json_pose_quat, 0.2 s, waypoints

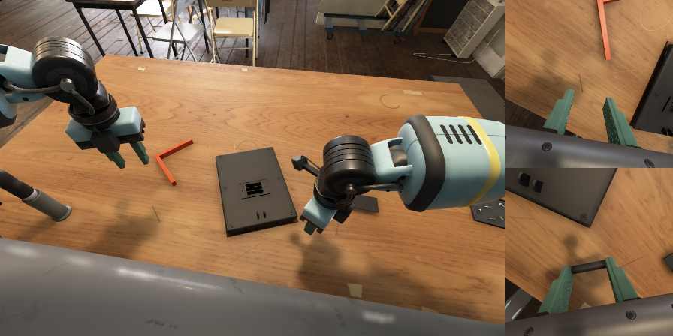R 390 -102 90, 0 -1 -100, 86 -51 0, 44. L 427 320 183, 0 0 -100, 36 -93 0, 40. Base. Head 9 54. Camera 179 11 558, 58 9 -81, 16 -99 0
{"right": {"position": [0.390, -0.102, 0.090], "rotation": [0.002, 0.870, 0.492, -0.004], "gripper": 0.044}, "left": {"position": [0.427, 0.320, 0.183], "rotation": [0.000, 0.983, 0.185, 0.000], "gripper": 0.040}, "base": [0.000, 0.000, 0.000], "head": [0.156, 0.944]}

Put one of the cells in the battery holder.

{"right": {"position": [0.415, -0.063, 0.091], "rotation": [0.002, 0.906, 0.423, -0.004], "gripper": 0.034}, "left": {"rotation": [0.001, 0.983, 0.185, 0.000]}}
